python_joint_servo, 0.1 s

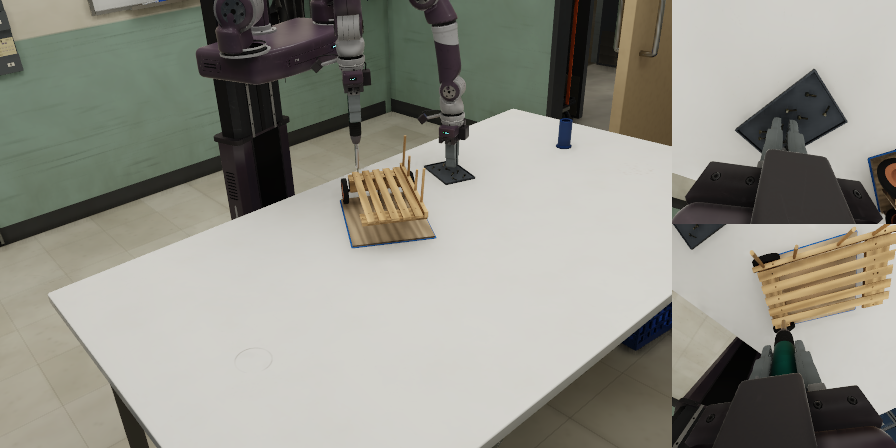R joints -29 34 15 131 86 0 -95, 294 -56 260, 0 0 -100, 63 -78 -1, 31. L joints 11 67 42 63 2 8 -6, 413 255 33, 0 0 -100, 12 -99 0, 10. Torso joints 881. Base. Camera 1249 -1344 794, -56 69 -47, 80 60 -8
right.servo_j([-0.512, 0.595, 0.255, 2.289, 1.492, 0.004, -1.654])
right.gripper.move(0.031)
left.servo_j([0.184, 1.176, 0.727, 1.101, 0.028, 0.138, -0.096])
left.gripper.move(0.010)
torso.move(0.881)
base.move(0.000, 0.000, 0.000)

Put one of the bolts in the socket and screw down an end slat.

right.servo_j([-0.512, 0.595, 0.252, 2.293, 1.492, 0.004, -1.654])
right.gripper.move(0.021)
left.servo_j([0.180, 1.190, 0.725, 1.092, -0.009, 0.130, -0.119])
